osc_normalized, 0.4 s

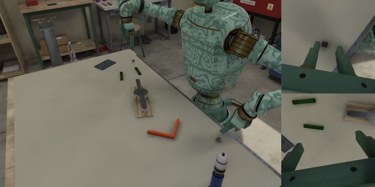R 436 -299 283, 0 0 -100, 0 100 0, 110. L 299 407 90, 20 -45 -87, -89 -45 2, 34. Base. Camera 910 883 779, -34 -75 -57, -89 44 -5

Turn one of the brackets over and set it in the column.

[0.000, 0.000, 0.000, 0.000, 0.000, 0.000, -1.00, -0.007, 0.027, -0.028, -0.306, 0.336, 0.692, 0.38, 0.000, 0.000, 0.000]
